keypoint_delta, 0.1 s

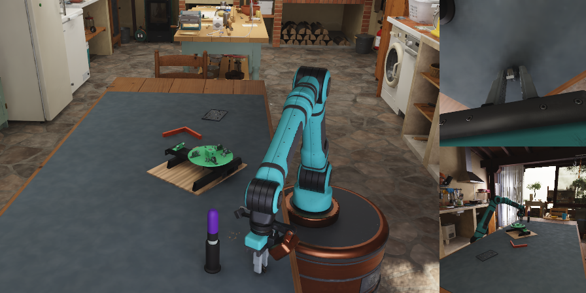R 123 829 980, 2 100 -1, 55 0 84, 23. Base. Camera 846, 0 43 90, 100 -1 0

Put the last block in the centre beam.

R501500500508499513490499485
